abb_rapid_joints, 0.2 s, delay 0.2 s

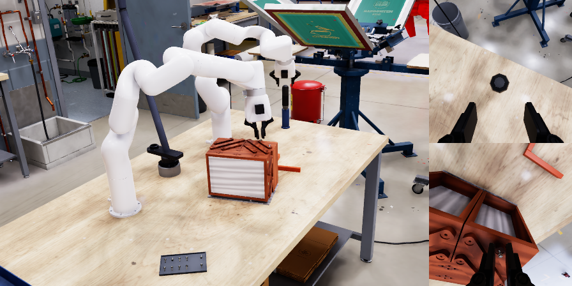R joints 35 20 24 92 -20 72 -68, 416 110 234, 15 -12 -98, 73 68 3, 14. L joints -31 -29 -19 142 -43 61 -93, 219 688 270, -22 45 -87, 90 44 0, 62. Camera 1299 -1315 907, -57 73 -39, 80 59 -7
T_ROB_R: MoveAbsJ [35.1,20.3,24.3,91.8,-20.3,72.0,-67.8], vmax, fine, tool0;
T_ROB_R: g_MoveTo 14.2;
T_ROB_L: MoveAbsJ [-31.1,-29.3,-18.8,141.8,-43.1,61.1,-92.9], vmax, fine, tool0;
T_ROB_L: g_MoveTo 62.4;

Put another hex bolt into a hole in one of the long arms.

T_ROB_R: MoveAbsJ [31.5,13.7,24.0,95.1,-17.5,73.7,-72.0], vmax, fine, tool0;
